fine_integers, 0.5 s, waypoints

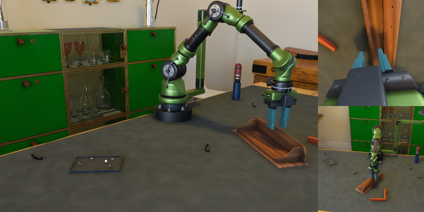R 466 43 76, 0 0 -100, -46 -89 0, 38. Camera 920 -933 443, -71 65 -29, 68 74 0
46589,4265,7635,30539,-7362,-22,3801

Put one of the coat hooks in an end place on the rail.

41549,10426,10240,31481,5,-79,4201
